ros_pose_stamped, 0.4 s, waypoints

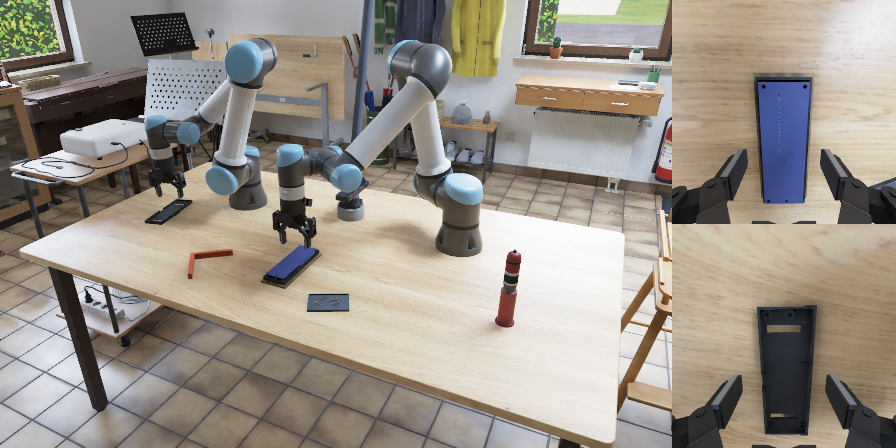R 238 -650 65, -1 4 -100, -17 98 4, 85. L 388 2 81, 0 0 -100, 0 100 0, 77. Camera 1565 768 819, -79 -42 -44, -46 89 -2
right_pose: {position: {x: 0.2380, y: -0.6497, z: 0.0652}, orientation: {x: 0.085, y: -0.996, z: -0.018, w: 0.002}}
right_gripper: {position: 0.0854}
left_pose: {position: {x: 0.3881, y: 0.0015, z: 0.0807}, orientation: {x: -0.002, y: 1.000, z: 0.002, w: 0.001}}
left_gripper: {position: 0.0767}

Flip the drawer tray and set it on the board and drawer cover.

right_pose: {position: {x: 0.2395, y: -0.6438, z: 0.0652}, orientation: {x: 0.086, y: -0.996, z: -0.021, w: 0.002}}
left_pose: {position: {x: 0.3881, y: 0.0018, z: 0.0807}, orientation: {x: -0.002, y: 1.000, z: 0.002, w: 0.001}}
